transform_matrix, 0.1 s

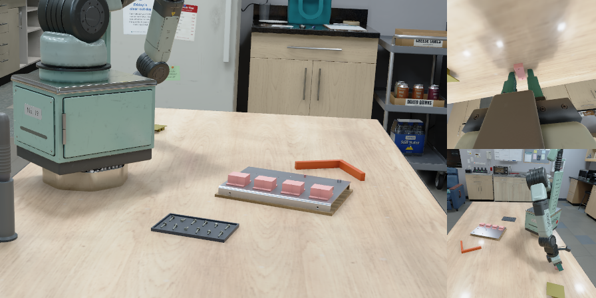R -303 279 18, -38 -32 -87, 65 -76 0, 26. Camera 1439 -890 502, -71 66 -24, 67 74 4
matrix: 0.661 0.648 -0.378 -0.303 0.561 -0.762 -0.325 0.279 -0.498 0.003 -0.867 0.018; gripper: 0.026

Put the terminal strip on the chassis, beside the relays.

matrix: 0.661 0.648 -0.378 -0.303 0.561 -0.762 -0.324 0.279 -0.498 0.002 -0.867 0.019; gripper: 0.007
